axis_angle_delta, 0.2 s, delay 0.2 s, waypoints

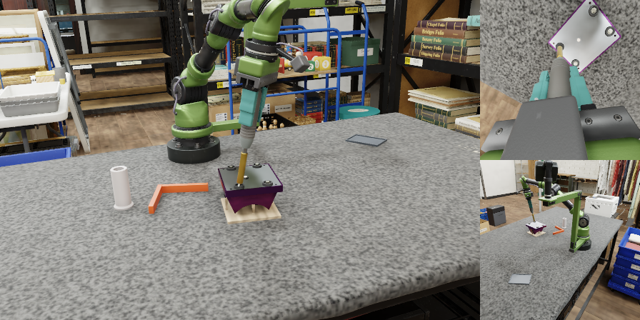R 512 12 242, -13 -17 -98, -71 71 -3, 31. Camera 1345 -289 467, -89 29 -34, 33 94 -4

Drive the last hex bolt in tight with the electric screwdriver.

position: -0.9 -1.2 0.4; rotation: 0.82 -0.57 0.00 5.5; gripper: 0.0
